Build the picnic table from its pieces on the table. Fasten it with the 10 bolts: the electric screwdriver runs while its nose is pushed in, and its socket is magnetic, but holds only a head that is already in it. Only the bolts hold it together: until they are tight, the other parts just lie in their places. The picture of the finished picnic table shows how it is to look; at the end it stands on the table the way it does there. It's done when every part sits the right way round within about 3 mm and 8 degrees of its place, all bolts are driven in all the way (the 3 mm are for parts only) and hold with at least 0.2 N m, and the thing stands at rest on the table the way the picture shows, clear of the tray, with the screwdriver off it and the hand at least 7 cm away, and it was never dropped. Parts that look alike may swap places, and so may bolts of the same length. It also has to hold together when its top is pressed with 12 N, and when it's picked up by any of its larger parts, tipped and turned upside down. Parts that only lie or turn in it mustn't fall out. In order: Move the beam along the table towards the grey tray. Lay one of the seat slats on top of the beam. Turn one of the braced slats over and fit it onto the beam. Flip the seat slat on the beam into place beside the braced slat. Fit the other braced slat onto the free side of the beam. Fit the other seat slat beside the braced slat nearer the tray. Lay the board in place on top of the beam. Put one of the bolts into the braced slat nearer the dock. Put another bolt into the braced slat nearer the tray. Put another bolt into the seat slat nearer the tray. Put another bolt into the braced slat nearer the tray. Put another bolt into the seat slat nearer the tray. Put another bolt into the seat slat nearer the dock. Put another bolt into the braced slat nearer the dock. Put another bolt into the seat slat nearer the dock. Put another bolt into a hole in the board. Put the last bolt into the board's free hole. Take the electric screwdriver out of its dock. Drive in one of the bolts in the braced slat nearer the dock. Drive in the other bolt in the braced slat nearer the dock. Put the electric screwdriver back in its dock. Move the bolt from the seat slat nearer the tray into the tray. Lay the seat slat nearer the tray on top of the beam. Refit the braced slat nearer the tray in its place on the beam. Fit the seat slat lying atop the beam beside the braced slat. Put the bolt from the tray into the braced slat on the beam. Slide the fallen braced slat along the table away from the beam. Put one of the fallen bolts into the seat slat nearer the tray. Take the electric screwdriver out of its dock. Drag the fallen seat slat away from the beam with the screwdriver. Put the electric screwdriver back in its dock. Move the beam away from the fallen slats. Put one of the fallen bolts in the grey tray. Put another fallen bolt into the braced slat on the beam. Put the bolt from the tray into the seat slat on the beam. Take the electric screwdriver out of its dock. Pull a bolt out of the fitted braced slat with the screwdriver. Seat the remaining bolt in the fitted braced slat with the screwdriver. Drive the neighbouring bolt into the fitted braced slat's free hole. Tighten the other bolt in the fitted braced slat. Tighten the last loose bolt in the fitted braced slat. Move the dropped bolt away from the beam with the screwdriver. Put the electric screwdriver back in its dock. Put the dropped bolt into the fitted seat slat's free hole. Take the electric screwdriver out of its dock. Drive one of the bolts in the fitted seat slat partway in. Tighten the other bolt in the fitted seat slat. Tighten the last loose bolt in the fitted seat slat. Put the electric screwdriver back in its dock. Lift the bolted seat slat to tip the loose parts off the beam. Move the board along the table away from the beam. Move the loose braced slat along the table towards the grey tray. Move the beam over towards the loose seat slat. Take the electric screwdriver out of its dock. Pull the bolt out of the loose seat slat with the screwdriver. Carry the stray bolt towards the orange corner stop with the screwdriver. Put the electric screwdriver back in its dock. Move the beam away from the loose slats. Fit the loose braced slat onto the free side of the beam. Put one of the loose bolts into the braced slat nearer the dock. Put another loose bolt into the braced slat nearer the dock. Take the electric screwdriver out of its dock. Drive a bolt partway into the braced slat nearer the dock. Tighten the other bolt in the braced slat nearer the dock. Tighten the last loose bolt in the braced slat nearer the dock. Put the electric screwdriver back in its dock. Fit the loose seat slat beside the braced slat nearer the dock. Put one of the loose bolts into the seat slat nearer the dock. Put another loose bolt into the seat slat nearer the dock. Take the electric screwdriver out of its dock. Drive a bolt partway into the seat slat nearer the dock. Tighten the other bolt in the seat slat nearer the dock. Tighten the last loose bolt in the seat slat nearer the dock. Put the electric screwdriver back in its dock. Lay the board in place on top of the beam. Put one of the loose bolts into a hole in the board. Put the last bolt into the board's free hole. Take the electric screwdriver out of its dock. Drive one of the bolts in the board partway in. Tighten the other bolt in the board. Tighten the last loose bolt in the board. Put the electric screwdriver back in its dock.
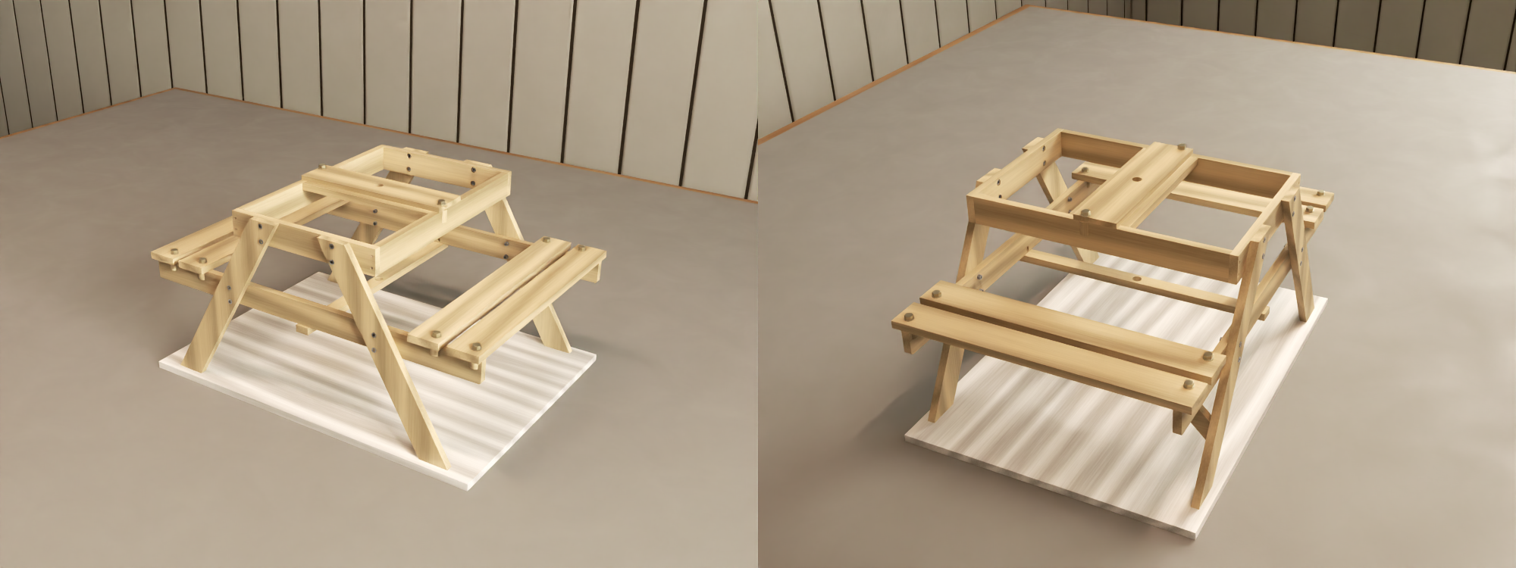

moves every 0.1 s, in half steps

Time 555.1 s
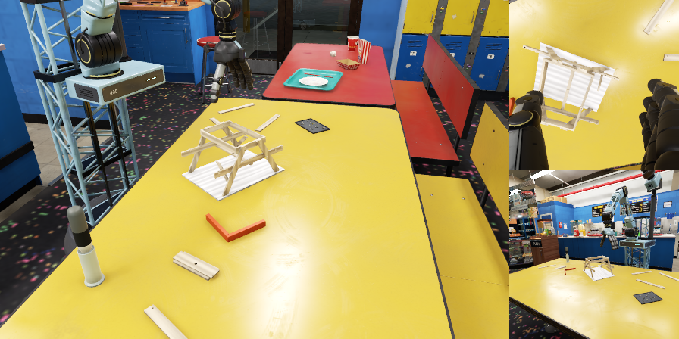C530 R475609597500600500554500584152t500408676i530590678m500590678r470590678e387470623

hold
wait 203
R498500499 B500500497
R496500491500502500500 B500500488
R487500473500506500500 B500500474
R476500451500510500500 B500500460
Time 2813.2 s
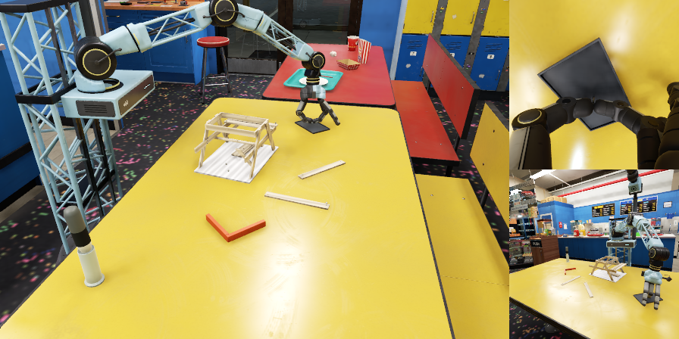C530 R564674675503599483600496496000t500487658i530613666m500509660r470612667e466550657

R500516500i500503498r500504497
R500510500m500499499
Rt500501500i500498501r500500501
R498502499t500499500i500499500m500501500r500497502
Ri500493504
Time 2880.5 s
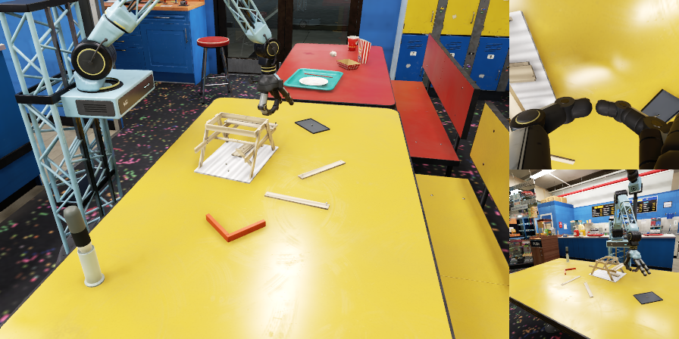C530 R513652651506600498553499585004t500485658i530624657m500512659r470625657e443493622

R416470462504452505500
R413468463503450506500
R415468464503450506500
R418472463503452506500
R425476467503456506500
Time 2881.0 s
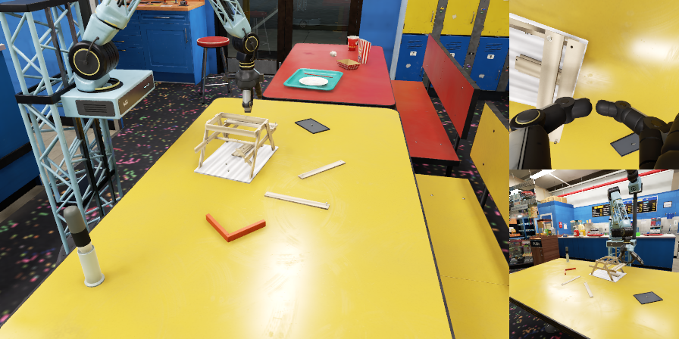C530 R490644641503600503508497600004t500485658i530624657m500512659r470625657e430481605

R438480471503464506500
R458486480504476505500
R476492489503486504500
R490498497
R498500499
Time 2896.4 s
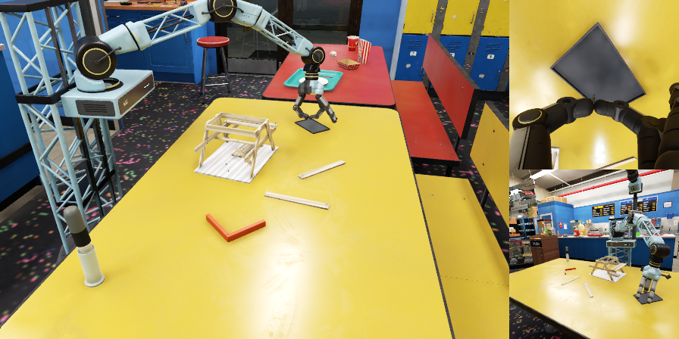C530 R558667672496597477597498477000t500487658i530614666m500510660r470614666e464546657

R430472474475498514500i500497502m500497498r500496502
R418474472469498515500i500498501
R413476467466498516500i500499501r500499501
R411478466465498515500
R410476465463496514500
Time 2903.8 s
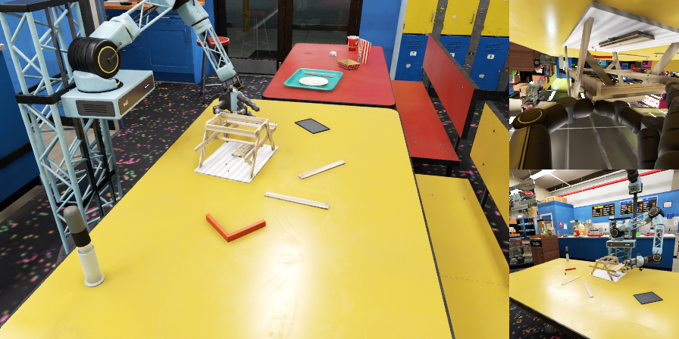C530 R472649636500516401600500500000t500487658i530611668m500510660r470610668e414538709

hold
hold
hold
hold
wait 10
Rt500501499m500498499
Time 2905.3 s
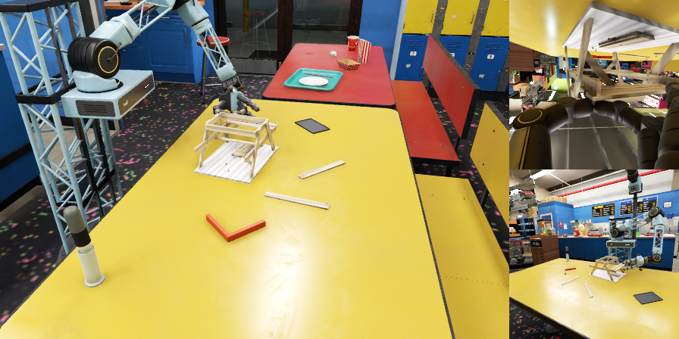C530 R472649636500516401600500500000t500487658i530611668m500510660r470610668e414538709

Rt500501500m500499500
Rt500499500m500501500
hold
Rt500498500m500502500
Ri500505496m500502500r500505496
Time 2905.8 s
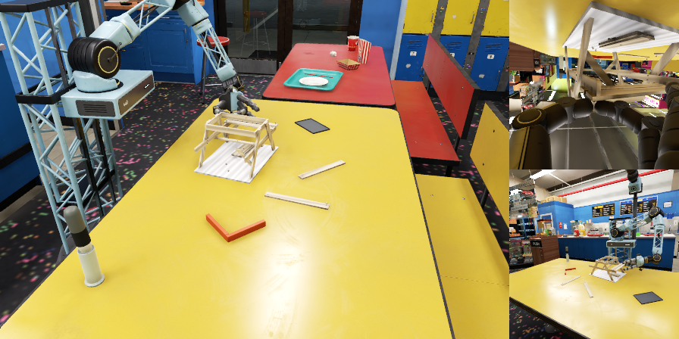C530 R472649636500516401600500500002t500486658i530611668m500511660r470610668e414538709

Ri500509494m500502500r500509494
Ri500510492r500511492
Ri500509493r500508493
Ri500506495r500505496
Rr500504497
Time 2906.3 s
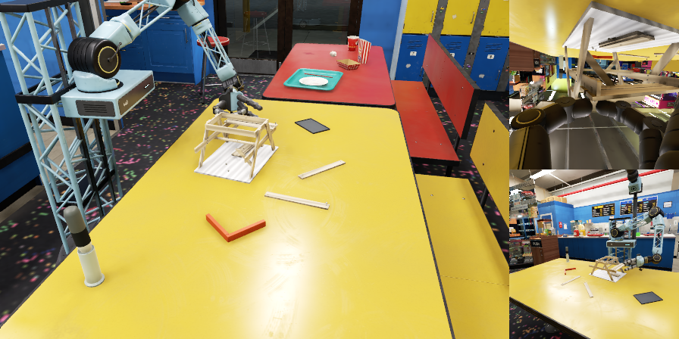C530 R472649636500516401600500500004t500485658i530624658m500513660r470624658e414538709

Ri500501499
Ri500501499
Ri500502498
hold
hold
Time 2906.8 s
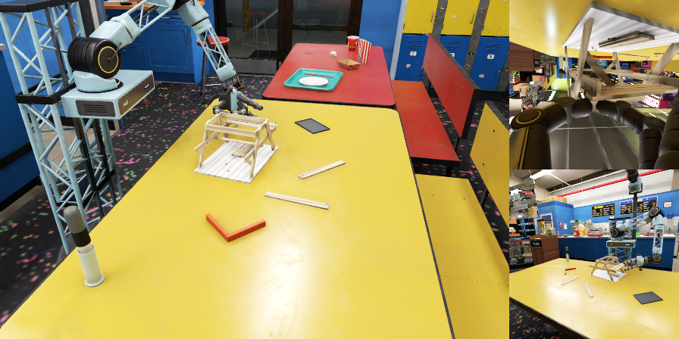C530 R472649636500516401600500500004t500485658i530623659m500513660r470624657e414538709

hold
Ri500503497
hold
hold
hold
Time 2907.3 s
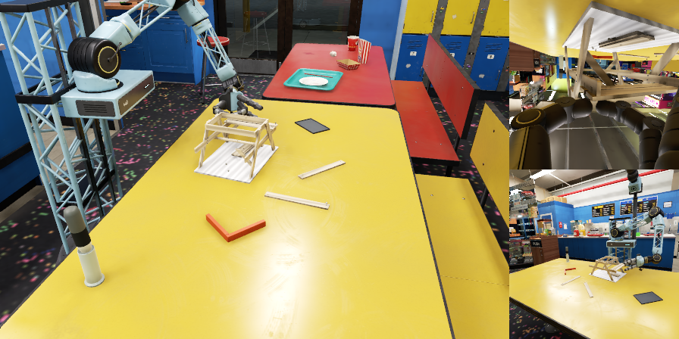C530 R472649636500516401600500500004t500485658i530623659m500513660r470624657e414538709

hold
hold
hold
hold
hold
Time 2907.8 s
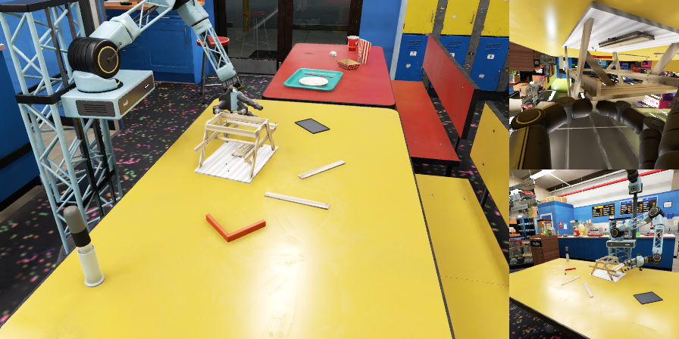C530 R472649636500516401600500500004t500485658i530622659m500513660r470624657e414538709

hold
hold
hold
hold
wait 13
R498494499
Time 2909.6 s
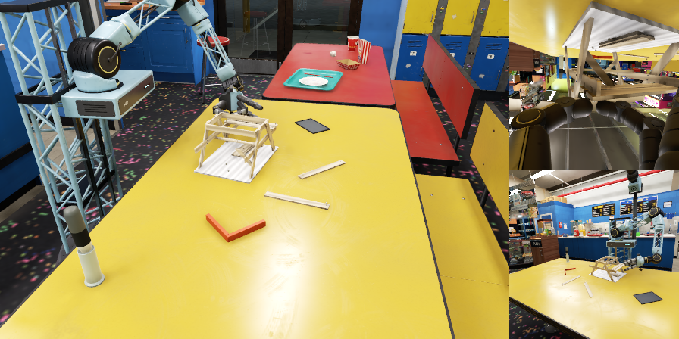C530 R472649636500516401600500500004t500485658i530622659m500513660r470624657e414538709

R500488500
R501486503
R500486504
R500480509
R499470511
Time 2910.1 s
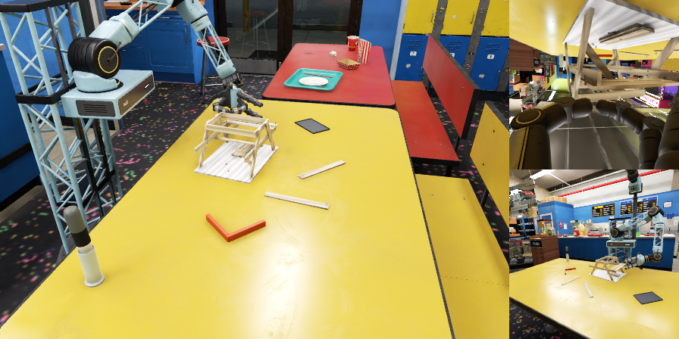C530 R472645637500517401600500500004t500485658i530622659m500513660r470624657e413534708

R499466511
R501464507
R502470505
R501478503
R499488502
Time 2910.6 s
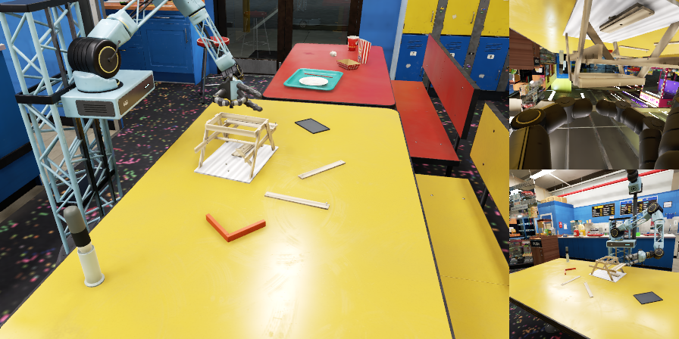C530 R472637639500517401600500500004t500485658i530622659m500513660r470624657e410528706

hold
hold
hold
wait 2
Rt500492507i500499500m500508507
Rt500471519i500490508m500530518
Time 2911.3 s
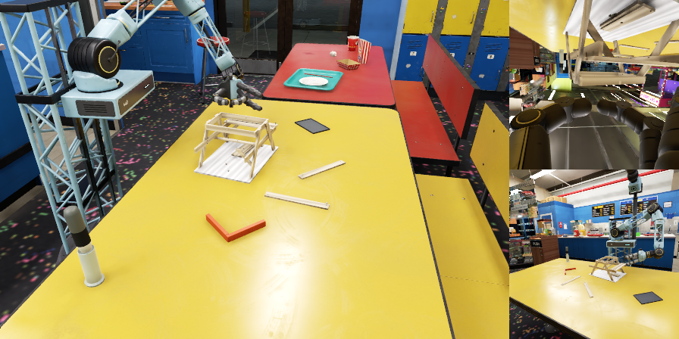C530 R472637639500516401600500500011t500482662i530620661m500517664r470624657e410528707

Rt500445521i500482512m500558520
Rt500437513i500476514m500566510
Rt500451502i500482509m500548500
Rt500471497i500491503m500524496
Rt500484495m500509497
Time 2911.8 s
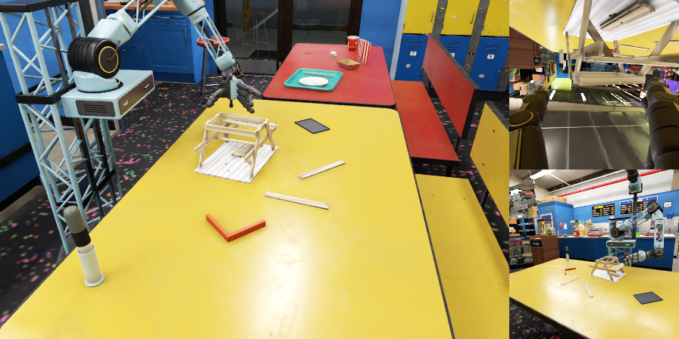C530 R472637639500516401600500500148t500416679i530590680m500587679r470624657e410528707

Rm500504499
Rt500495498i500501498m500502500
hold
hold
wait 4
R498498495t500503500i500496500m500497500
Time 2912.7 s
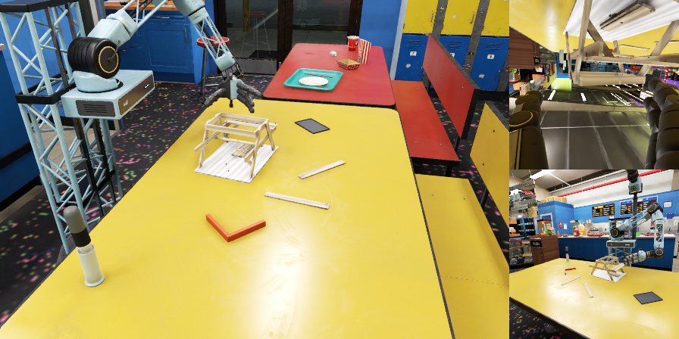C530 R472637639500516401600500500152t500407676i530590678m500591678r470624657e410528707

R497494485503502499500t500507500i500493500m500493500
R491486470506504497500t500510500i500490500m500490500
R483476452508506493500t500511500i500490500m500490500
R474468434511508492500t500510500i500490500m500490500
R468464419514510491500t500508500i500490500m500490500
